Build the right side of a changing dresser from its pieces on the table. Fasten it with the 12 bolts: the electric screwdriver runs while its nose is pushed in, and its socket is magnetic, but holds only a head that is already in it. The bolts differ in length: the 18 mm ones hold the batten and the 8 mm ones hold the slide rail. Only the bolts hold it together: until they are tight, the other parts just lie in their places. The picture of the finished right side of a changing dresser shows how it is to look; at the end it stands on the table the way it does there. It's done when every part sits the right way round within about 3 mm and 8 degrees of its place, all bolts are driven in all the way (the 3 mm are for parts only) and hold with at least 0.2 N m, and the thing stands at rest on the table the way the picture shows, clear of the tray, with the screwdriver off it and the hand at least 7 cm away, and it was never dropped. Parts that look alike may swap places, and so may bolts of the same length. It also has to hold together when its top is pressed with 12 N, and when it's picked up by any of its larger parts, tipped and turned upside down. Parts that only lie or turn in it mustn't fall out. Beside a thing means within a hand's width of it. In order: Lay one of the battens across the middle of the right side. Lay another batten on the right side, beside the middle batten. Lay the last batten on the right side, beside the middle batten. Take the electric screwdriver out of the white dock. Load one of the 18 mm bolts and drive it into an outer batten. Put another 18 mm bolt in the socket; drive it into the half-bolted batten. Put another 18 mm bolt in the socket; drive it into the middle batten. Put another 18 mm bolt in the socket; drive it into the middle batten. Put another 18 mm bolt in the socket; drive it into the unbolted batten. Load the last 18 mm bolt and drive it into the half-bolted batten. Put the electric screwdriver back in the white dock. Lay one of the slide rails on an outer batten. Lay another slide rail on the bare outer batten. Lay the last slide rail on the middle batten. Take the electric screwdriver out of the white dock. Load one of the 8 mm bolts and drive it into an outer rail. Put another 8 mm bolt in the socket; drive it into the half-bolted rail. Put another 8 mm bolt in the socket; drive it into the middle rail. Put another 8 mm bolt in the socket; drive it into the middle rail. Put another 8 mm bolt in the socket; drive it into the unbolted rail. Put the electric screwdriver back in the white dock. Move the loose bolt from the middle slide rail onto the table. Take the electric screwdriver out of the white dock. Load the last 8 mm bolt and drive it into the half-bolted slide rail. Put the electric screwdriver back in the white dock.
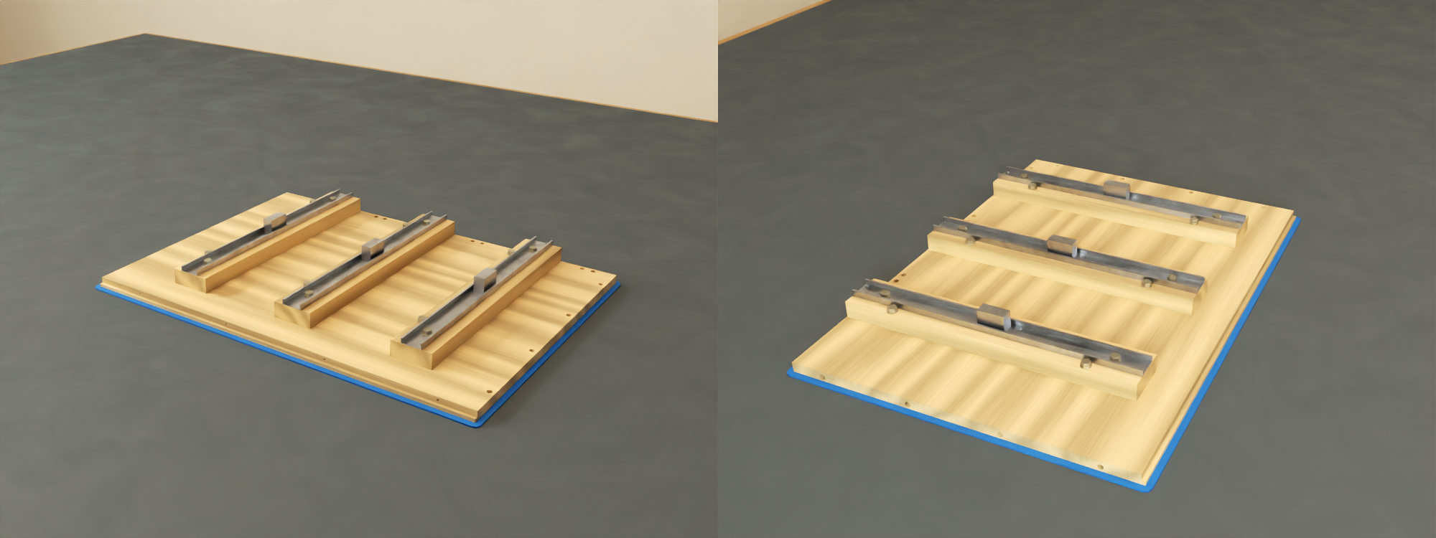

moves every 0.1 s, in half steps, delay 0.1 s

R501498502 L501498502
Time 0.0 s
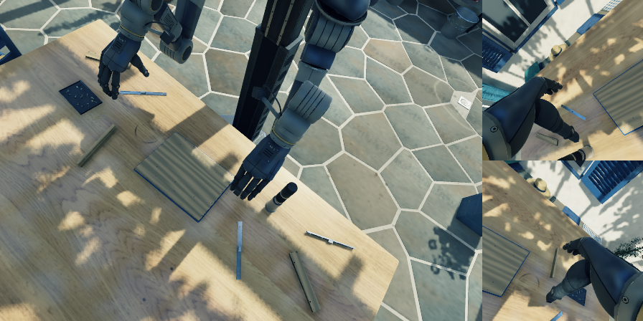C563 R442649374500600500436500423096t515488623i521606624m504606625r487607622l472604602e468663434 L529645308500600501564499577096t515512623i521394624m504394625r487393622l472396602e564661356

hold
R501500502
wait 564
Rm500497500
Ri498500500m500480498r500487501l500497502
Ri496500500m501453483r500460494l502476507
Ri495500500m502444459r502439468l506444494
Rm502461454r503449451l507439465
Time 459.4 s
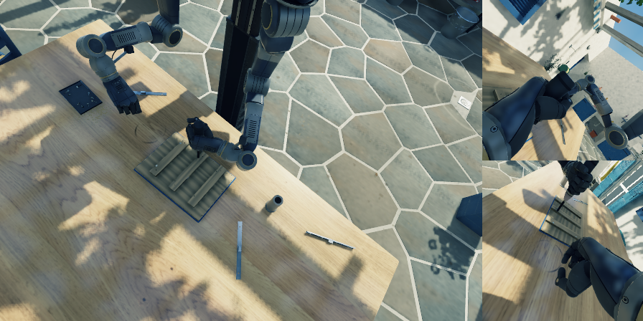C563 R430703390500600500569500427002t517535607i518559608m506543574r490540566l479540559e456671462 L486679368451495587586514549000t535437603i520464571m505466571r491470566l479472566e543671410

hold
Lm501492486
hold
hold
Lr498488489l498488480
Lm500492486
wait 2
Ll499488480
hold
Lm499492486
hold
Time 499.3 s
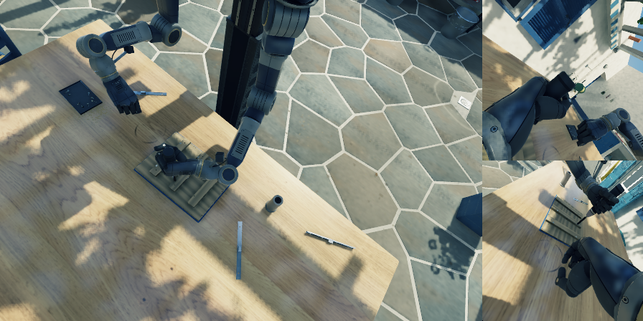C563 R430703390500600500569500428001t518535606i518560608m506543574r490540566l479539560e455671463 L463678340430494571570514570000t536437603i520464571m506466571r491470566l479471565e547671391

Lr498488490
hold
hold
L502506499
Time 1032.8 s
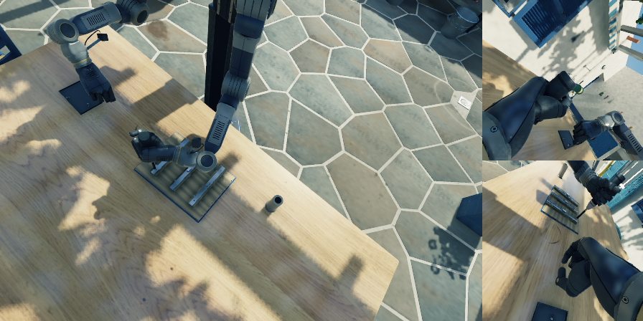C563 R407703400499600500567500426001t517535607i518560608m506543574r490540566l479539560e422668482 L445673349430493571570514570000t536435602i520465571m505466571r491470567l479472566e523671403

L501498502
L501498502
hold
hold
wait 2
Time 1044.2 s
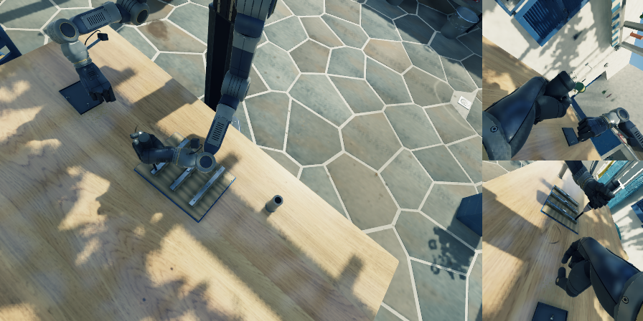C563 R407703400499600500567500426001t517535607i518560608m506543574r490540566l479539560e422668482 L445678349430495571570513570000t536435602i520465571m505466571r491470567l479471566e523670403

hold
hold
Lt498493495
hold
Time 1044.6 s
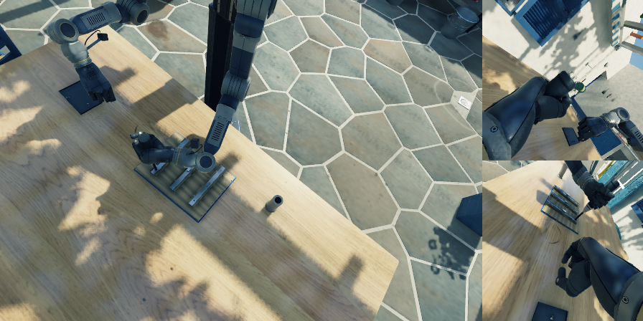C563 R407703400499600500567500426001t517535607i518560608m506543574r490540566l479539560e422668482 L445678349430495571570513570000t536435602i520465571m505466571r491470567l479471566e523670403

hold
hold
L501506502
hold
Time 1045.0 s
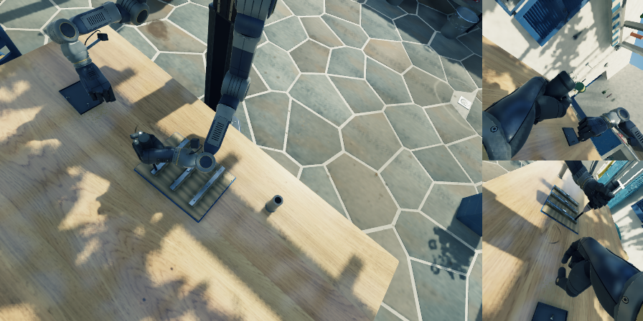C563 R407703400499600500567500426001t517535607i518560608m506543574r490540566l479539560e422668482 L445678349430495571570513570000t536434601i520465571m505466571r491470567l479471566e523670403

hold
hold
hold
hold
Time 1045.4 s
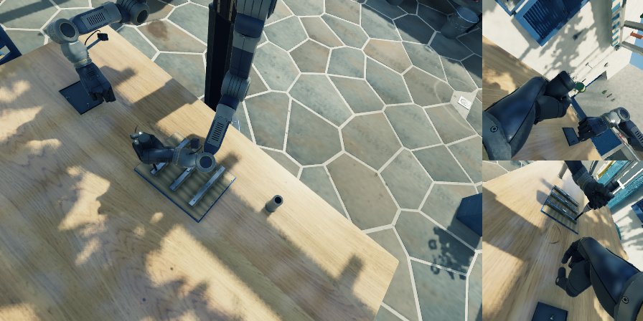C563 R407703400499600500567500426001t517535607i518560608m506543574r490540566l479539560e422668482 L445678349430496571570513570000t536434601i520465571m505466571r491470567l479471566e523670403

hold
hold
L501506502
hold
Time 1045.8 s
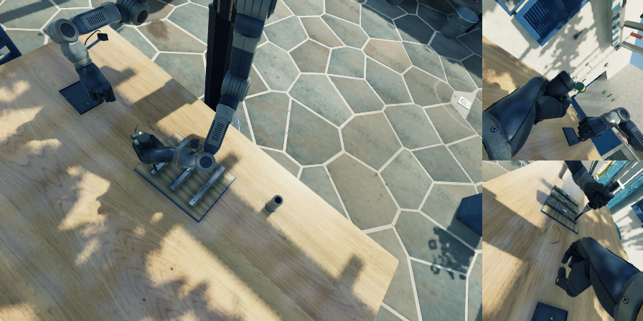C563 R407703400499600500567500426001t517535607i518560608m506543574r490540566l479539560e422668482 L445678349430495571570513570000t536434601i520465571m505466571r491470567l479471566e523670403

Lt497494496
hold
Lt497494497
hold
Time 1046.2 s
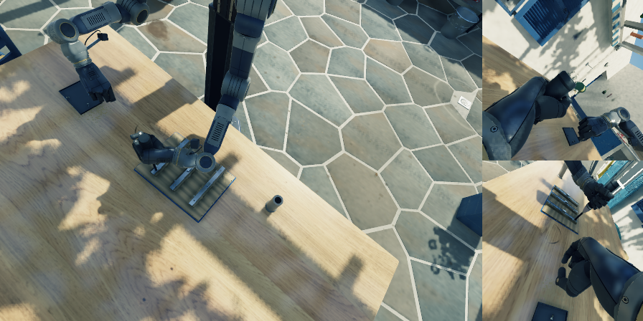C563 R407703400499600500567500426001t517535607i518560608m506543574r490540566l479539560e422668482 L445678349430496571570513570000t536434601i520465571m505466571r491470567l479471566e523670403

hold
L503506501
hold
hold
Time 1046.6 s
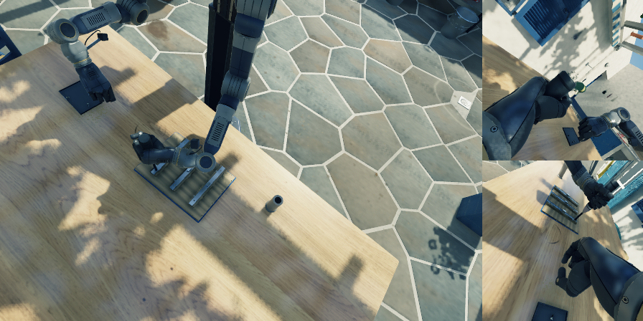C563 R407703400499600500567500426001t517535607i518560608m506543574r490540566l479539560e422668482 L445679349429495571570513571000t536435602i520465571m505466571r491470567l479471566e523670403

L501506502
hold
hold
hold
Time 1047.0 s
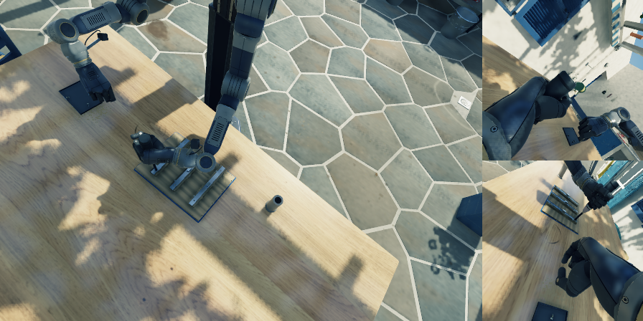C563 R407703400499600500567500426001t517535607i518560608m506543574r490540566l479539560e422668482 L445679349429496571570514570000t536435602i520465571m505466571r491470567l479471566e523670403

hold
Li501492485
hold
hold
hold
Lt498493496
Lr498489484
hold
hold
hold
Li502492485
Lr499489484l499488479
hold
hold
hold
hold
hold
hold
hold
hold
hold
hold
hold
Lt498493495
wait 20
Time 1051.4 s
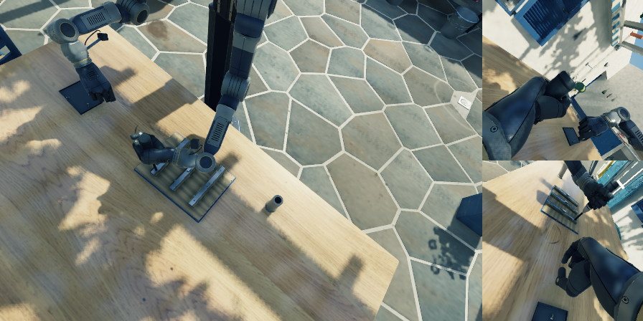C563 R407703400499600500567500426001t517535607i518560608m506543574r490540566l479539560e422668482 L445679349430496571570514570000t536435601i520465571m505466571r491470567l479471566e523670403

hold
Lt497493496
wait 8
Lm501491486
hold
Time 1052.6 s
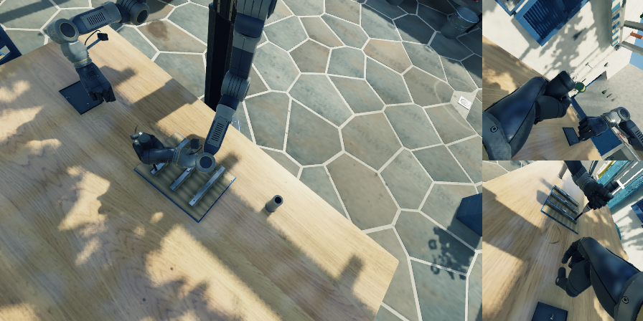C563 R407703400499600500567500426001t517535607i518560608m506543574r490540566l479539560e422668482 L445679349430496571570514570000t536435602i520465571m505466571r491470567l479471566e523670403

hold
Lm500491486
Ll498488480
hold
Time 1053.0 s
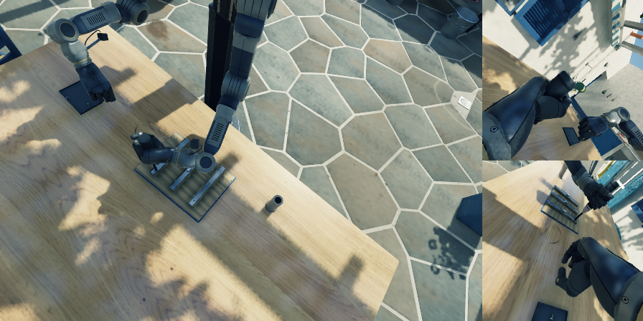C563 R407703400499600500567500426001t517535607i518560608m506543574r490540566l479539560e422668482 L445679349430496571570514570000t536435602i520465571m506466571r491470567l479471566e523670403

hold
hold
hold
Lm499491486
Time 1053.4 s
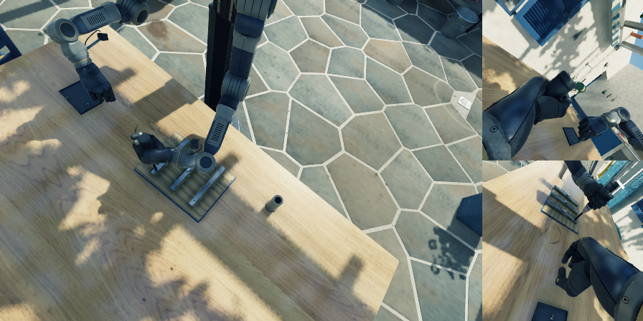C563 R407703400499600500567500426001t517535607i518560608m506543574r490540566l479539560e422668482 L445679349430496571570514570000t536435602i520465571m506466571r491470567l479471566e523670403

hold
hold
Lt498493496l499488479
hold
hold
hold
hold
hold
Lm500491486
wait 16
Lt497493496
hold
hold
hold
hold
Li501492484
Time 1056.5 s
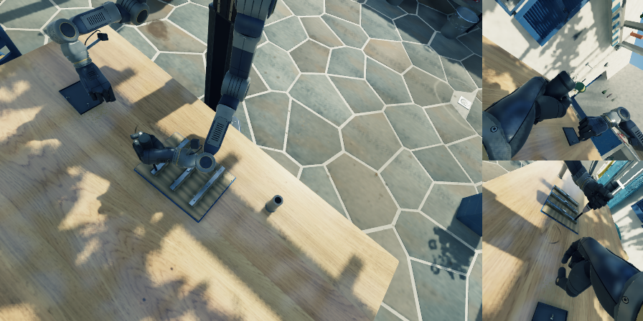C563 R407703400499600500567500426001t517535607i518560608m506543574r490540566l479539560e422668482 L445679349430496571570514570000t536435602i520465571m505466571r491470567l479471566e523670403

Lr499490483
hold
hold
hold
Lr499489484
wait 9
Li502492485
hold
hold
Lt498493495
hold
hold
hold
Lt498493496
Lr499489485
hold
hold
hold
hold
hold
Lr498489485
hold
hold
hold
hold
hold
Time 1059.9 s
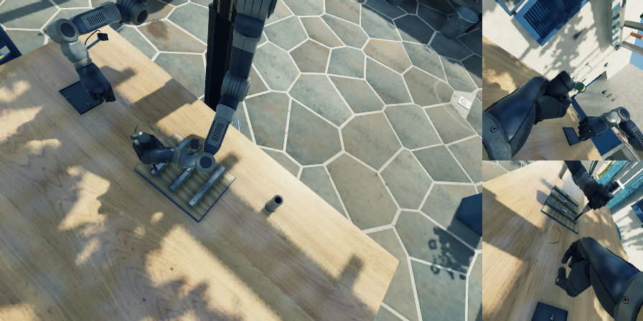C563 R407703400499600500567500426001t517535607i518560608m506543574r490540566l479539560e422668482 L445679349430496571570514570000t537435602i520465571m505466571r491470567l479471566e523670403

hold
hold
hold
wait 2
Lt497493496
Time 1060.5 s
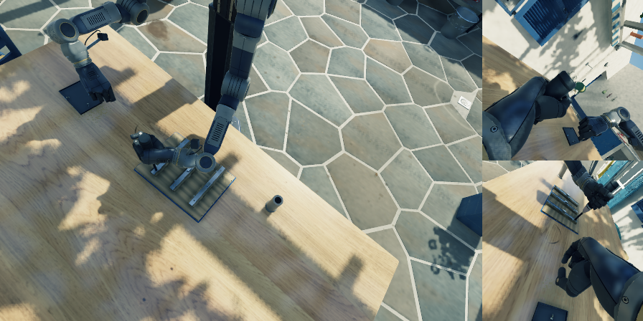C563 R407703400499600500567500426001t517535607i518560608m506543574r490540566l479539560e422668482 L445679349430496571570514570000t537435602i520465571m505466571r491470567l479471566e523670403

hold
Lr499489485
hold
hold
hold
hold
Ll499488480
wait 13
Lt498493496i501492484
hold
hold
hold
Lr499489484
hold
hold
hold
hold
hold
Li502492484
hold
hold
hold
Lm499491487
Lt497493496
hold
hold
Lm500491487
hold
hold
hold
hold
hold
hold
hold
hold
Lr498489485
hold
hold
hold
hold
Lt498493495
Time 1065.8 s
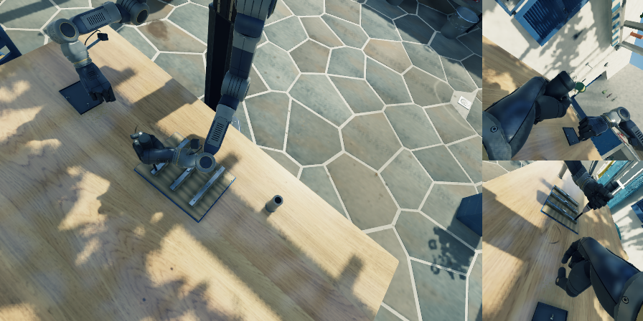C563 R407703400499600500567500426001t517535607i518560608m506543574r490540566l479539560e422668482 L445679349430496571570514570000t536434601i520465571m505466571r491470567l479471566e523670403

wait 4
R498498501500504500500 L501504502
R494496502500512500500 L501502502i502492485
R487494505500526500500 L501500502
R479492507500542500500 L500498500r499489484
R476494509500554500500 L496496495506500500500t497494497
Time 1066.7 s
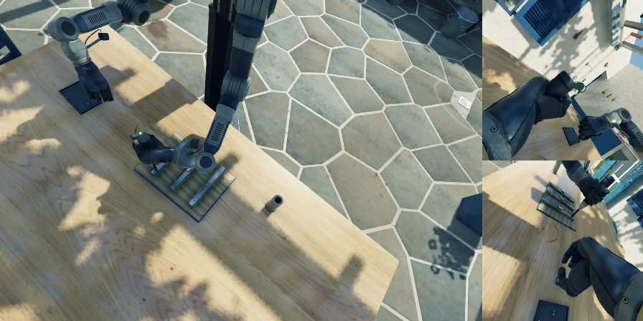C563 R405702401499600500559500419001t517535607i518560608m506543574r490540566l479539560e424669483 L445678349430496571570513570000t536434601i520465571m505466571r491470567l479471566e523670403

R475496507500560500500 L489494487511500496500e503496484
R473498508497560499500 L482496479516500490500
R471502508496560499500 L476498468522500486500
R469504509496562499500 L472502463526500484500m500491486
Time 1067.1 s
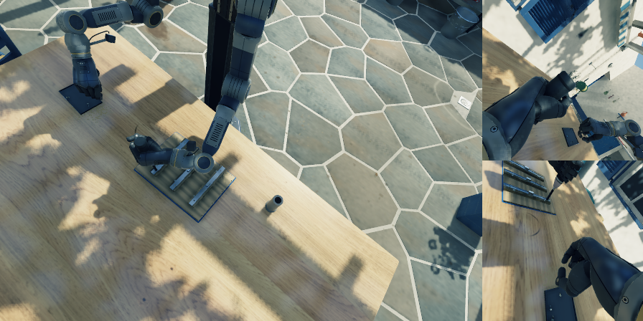C563 R399701402500600499519499402001t517535607i518560608m506543574r490540566l479539560e436671485 L442677346429494570570504571000t536435602i520465571m505466571r491470567l479471566e523670400

R468502512495562498500 L471504461527500482500
R468504512495560498500 L470506464525500482500l498488480
R470506511495560498500 L471506468524500483500
R470506511493562498500 L475502473520500484500
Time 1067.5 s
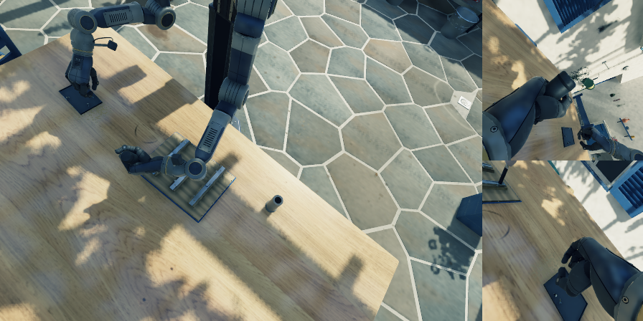C563 R392702404501600495471496404001t517535607i518560608m506543574r490540566l479539560e447671486 L436679337428490568569480570000t536435602i520465571m505466571r491470567l479471566e521667392

R468506512493562498500 L480494480514500491500
R471508513495562498500 L489482487507498495500
R471508513493562498500 L495470491
R470508511493562498500 L498462501495502498500l499488479
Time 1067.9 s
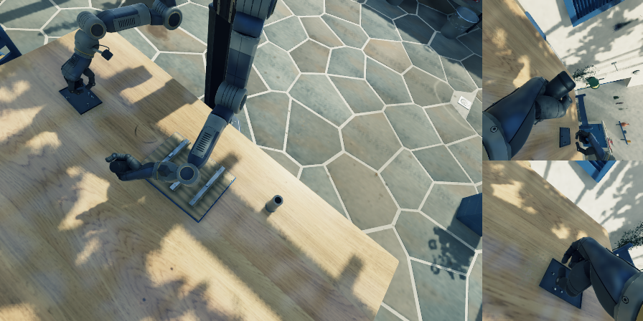C563 R384704406500600491430493428001t517535607i518560608m506543574r490540566l479539560e453671486 L431678332427487567567466566000t536435602i520465571m505466571r491470567l479472566e519665386

R472508510495562498500 L500458513488504496500
R470508511495562498500 L506466528478510493500
R468508512493562498500 L509482543465518491500
R470510511493562498500 L510494552455522488500r499489485
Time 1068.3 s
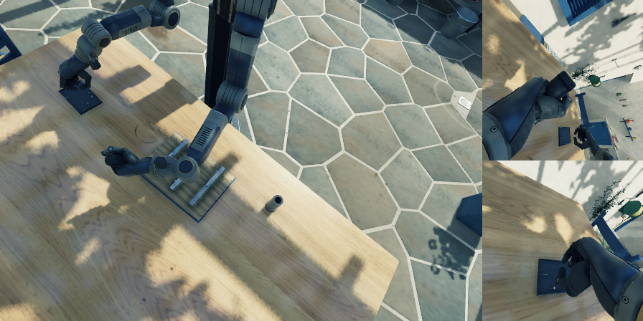C563 R377706408496599487405492468001t517535607i518560608m506543574r490540566l479539560e450671487 L432671334429495571569470566000t536435602i520465571m505466571r491470567l479472566e520666387

R470510511493564498500e422498490 L512504557448526487500
R470508511493564498500 L513510559446528486500t498494496
R470508511492564496500 L514516561444528486500i501492484
R475508507492562496500 L513518565444528486500
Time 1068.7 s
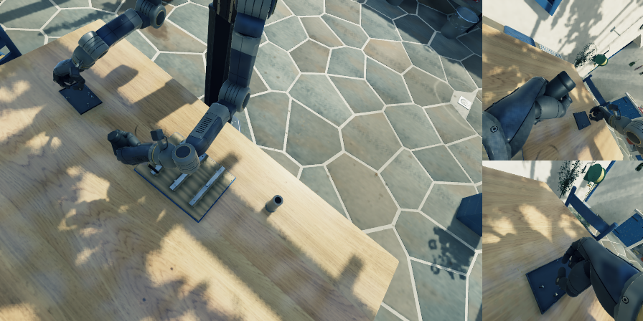C563 R370708410490598485402493516001t517535607i518560608m506543574r490540566l479539560e435671485 L435673347445529578579487560000t536435602i520465571m505466571r491470567l479472566e522667389

R476506509494562496500 L512520568446528486500
R476508509494560496500 L514522567445528484500
R477508506495554498500 L514524569443528484500
R481506505495544498500 L515526571444530486500
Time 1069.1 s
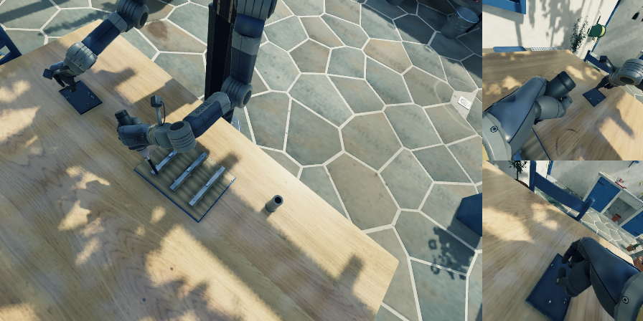C563 R364710411486598485420497560001t517535607i518560608m506543574r490540566l479539560e421667476 L438680361466565568589500545000t536435602i519465571m505466571r491470567l479472566e524669396

R485506505495530498500 L515528576446530486500
R491504505497516499500 L515530577444528486500m501491487l500488479
R497500503500506500500 L516530579444528486500
L518532579449532489500
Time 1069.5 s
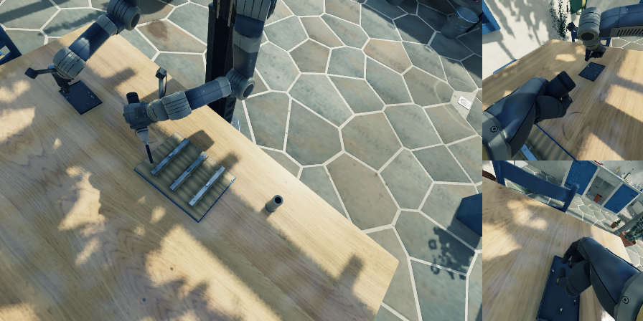C563 R360712412483598486437500578001t517535607i518560608m506543574r490540566l479539560e417665470 L442688376486591539597505523000t536435602i519465571m506466571r491470567l479471565e527671409

L518536579457536494500i502492485
L519536576471540502500
L521536571491546510500
L521536563510550516500m500491487l499488480
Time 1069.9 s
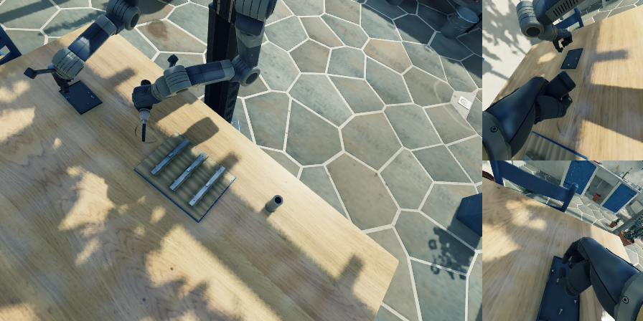C563 R360712412483598487437500578001t517535607i518560608m506543574r490540566l479539560e416665470 L446696392496599511600504494000t536435602i520465571m506466571r491470567l479471565e532670426

L519534559521552518500
L518530555528552520500
R501498502 L516528551530552519500
L516526550528550520500
